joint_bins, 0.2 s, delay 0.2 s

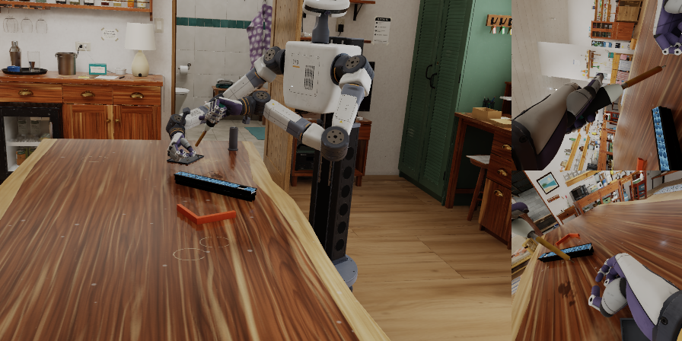R joints 29 41 -38 79 109 -46 -3, 572 -149 45, -22 82 -52, 97 26 0, 2, tips 18 35 106, 18 59 107, 6 45 67, -10 41 60, -22 40 53. L joints 42 21 -60 114 -18 -65 15, 606 9 211, 81 25 -53, -52 72 -45, 0, tips 67 -95 78, 21 -32 80, 6 -27 66, -11 -25 58, -27 -27 53. Torso joints 665. Base. Camera 1687 1488 574, -64 -72 -28, -76 65 5

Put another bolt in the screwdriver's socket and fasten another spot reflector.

129 128 127 129 126 129 132 58 128 128 127 128 129 128 128 128 129 128 128 128 128 128 129 147 143 123 114 162 139 94 0 128 128 128 128 128 128 128 128 128 128 128 128 128 128 128 128 128 128 128
